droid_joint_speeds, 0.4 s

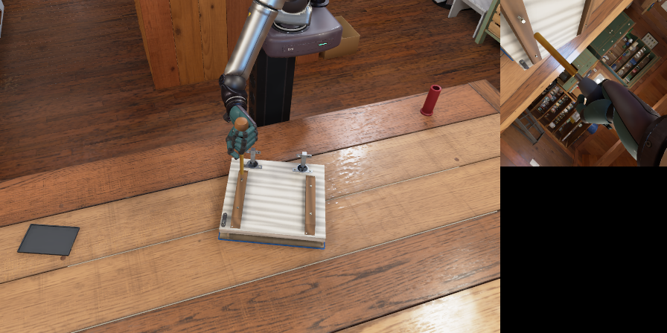R joints 29 51 -20 105 -38 -65 -71, 577 -365 252, 70 -71 -8, 67 70 -27, 0, tips 35 63 103, 20 36 70, 5 35 71, -9 29 71, -21 27 71. Torso joints 745. Base. Camera 1365 -565 1087, -64 21 -74, 30 95 1

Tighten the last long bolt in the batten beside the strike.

[0.01, 0.09, 0.01, -0.02, 0.05, -0.05, -0.05, 1.00, 0.000, 0.000, 0.000, 0.000, 0.000, 0.000, 0.000, 0.000, 0.000, 0.000, 0.000, 0.000, 0.000, 0.000, 0.000, 0.000, 0.000, 0.000, 0.000]
